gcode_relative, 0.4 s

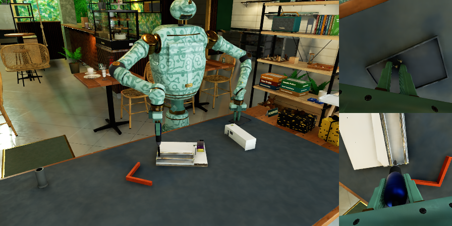R 445 -398 937, 0 0 -100, 88 -48 0, 35. L 289 336 776, 0 0 -100, 49 87 0, 16. Base. Camera 1427 -906 1505, -79 47 -39, 51 86 0

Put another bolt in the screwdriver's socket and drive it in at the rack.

T1 G91 G1 X0.8 Y2.5 Z-1.0 A0.0 B0.0 C0.0 S24.3
